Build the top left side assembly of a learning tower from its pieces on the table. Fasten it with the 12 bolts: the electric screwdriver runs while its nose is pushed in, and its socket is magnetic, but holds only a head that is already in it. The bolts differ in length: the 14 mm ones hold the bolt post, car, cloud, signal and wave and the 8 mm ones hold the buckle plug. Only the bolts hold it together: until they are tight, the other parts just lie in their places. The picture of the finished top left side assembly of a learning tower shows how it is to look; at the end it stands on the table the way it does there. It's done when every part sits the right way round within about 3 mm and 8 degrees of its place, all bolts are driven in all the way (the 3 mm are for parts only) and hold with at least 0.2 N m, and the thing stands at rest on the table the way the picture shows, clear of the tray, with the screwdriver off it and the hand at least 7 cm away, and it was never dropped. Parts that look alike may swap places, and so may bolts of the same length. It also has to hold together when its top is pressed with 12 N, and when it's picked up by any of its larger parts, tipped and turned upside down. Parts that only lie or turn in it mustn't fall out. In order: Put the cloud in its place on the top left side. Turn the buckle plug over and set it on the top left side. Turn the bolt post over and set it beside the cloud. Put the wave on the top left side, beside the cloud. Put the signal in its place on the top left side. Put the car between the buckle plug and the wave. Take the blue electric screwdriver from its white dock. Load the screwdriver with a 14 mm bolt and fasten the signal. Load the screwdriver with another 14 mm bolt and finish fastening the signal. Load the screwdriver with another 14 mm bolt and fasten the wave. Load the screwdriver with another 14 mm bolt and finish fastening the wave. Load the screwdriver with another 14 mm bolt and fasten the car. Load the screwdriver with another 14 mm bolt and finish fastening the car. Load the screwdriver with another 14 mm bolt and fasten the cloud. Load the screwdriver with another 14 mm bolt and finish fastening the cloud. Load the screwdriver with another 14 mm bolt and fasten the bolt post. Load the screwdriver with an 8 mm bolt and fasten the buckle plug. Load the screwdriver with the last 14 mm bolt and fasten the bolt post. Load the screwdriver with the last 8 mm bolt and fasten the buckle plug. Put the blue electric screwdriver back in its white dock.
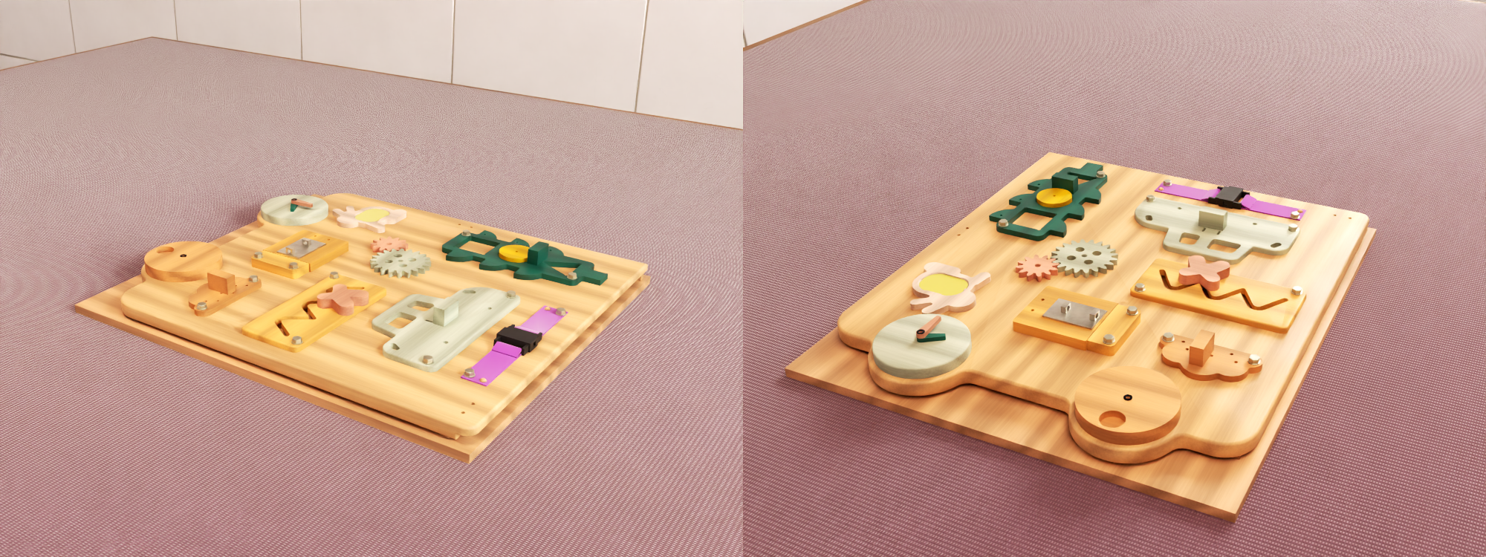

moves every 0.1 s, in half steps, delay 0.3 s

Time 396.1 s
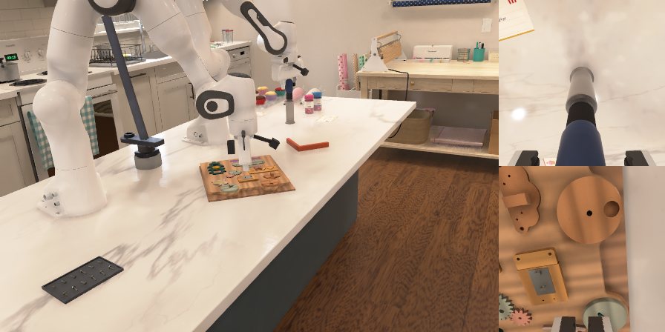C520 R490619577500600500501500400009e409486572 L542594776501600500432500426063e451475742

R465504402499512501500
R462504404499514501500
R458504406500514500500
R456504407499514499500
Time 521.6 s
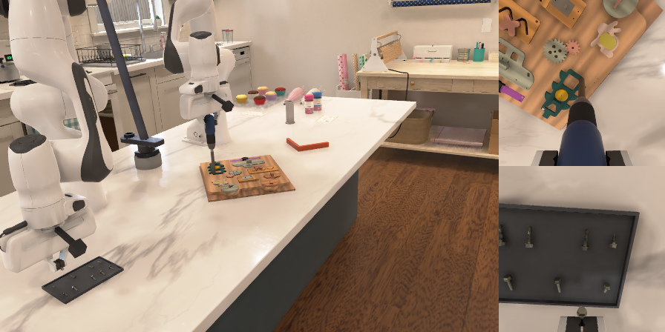C520 R388627464500600500443500418002e380484527 L463590607500600499433500426034e452474705

hold
L499508501
hold
hold
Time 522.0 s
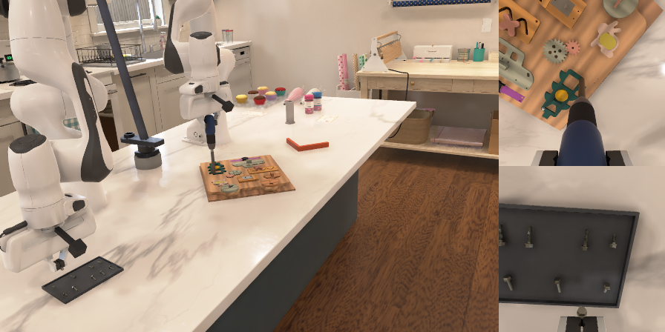C520 R388627464500600500443500418002e380484527 L463591607500600499433499426034e452474705

hold
hold
hold
hold
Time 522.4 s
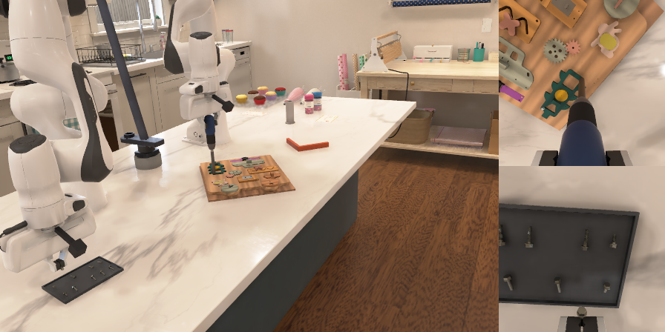C520 R388627464500600500443500418002e380484527 L463591607500600499433500426034e452474705

hold
L499506501
L499504501
L499498501
L500492503
L499484501
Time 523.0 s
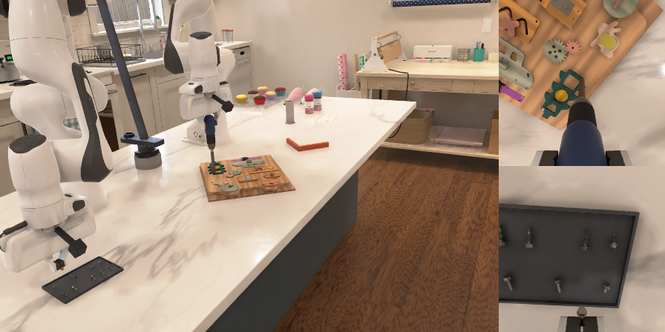C520 R388627464500600500443500418002e380484527 L463591607500600499433500426034e452474705

L500474500
L500462497
L501460499
L500464500
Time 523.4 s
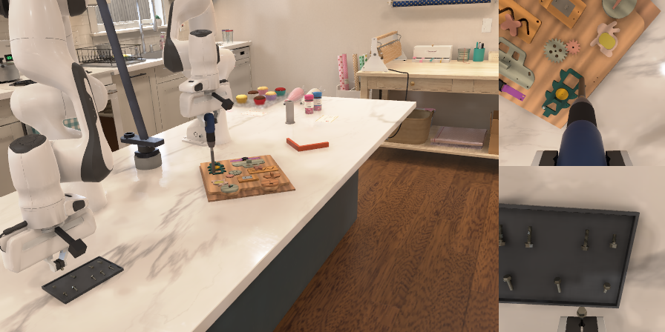C520 R388627464500600500443500418002e380484527 L462588608500600499432499426034e450473706

L500472500
L500482500
hold
hold
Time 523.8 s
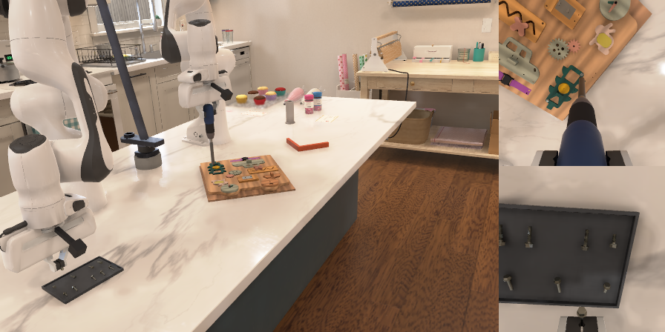C520 R388627464500600500443500418002e380484527 L462581607500600499432500426034e446473711

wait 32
R503498503501498499500 L501496496
R513494513504494496500 L504492484500502500500
R529490525508486489500 L509484470
R546484542514476483500 L513476452500502500500
